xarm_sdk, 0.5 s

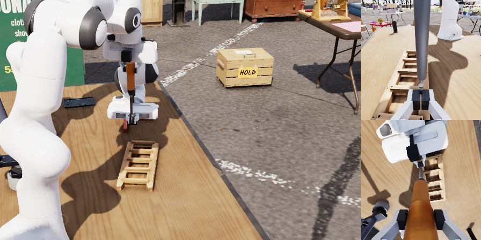R 417 154 338, 0 0 -100, 87 -50 -1, 34. L 420 165 121, -25 -96 -14, -97 25 0, 2. Camera 110 -1511 940, 26 86 -43, 96 -28 2
right.set_servo_cartesian([417.1, 154.1, 338.2, -179.7, -0.1, 60.1])
right.set_gripper_position(366)
left.set_servo_cartesian([420.0, 164.7, 120.8, -179.7, -82.1, -105.0])
left.set_gripper_position(18)

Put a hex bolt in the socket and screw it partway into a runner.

right.set_servo_cartesian([418.2, 153.6, 324.9, -179.8, 0.0, 60.0])
right.set_gripper_position(0)
left.set_servo_cartesian([419.8, 164.5, 122.2, -179.5, -82.3, -105.3])
left.set_gripper_position(0)
